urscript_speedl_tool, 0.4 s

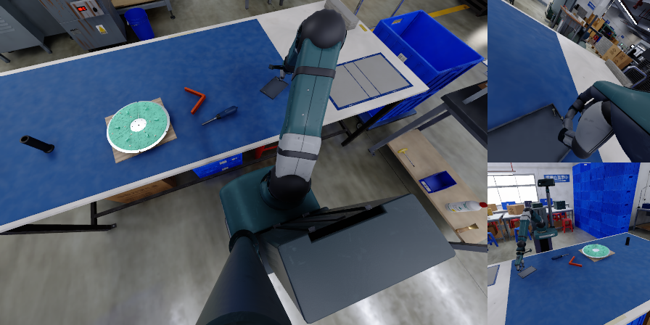R 209 678 770, -8 99 9, 28 -6 96, 0, tips 18 40 106, 19 53 107, 7 45 63. Base. Camera 721, 0 93 36, 100 0 0

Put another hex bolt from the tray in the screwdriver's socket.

speedl(in_tool([0.159, -0.075, -0.027, 0.42, -0.50, -0.99]), a=5)
rq_move(255)
set_thumb([0.000, 0.000, 0.000])
set_index([0.000, 0.000, 0.000])
set_middle([0.000, 0.000, 0.000])
set_base([0.000, 0.000, 0.000])
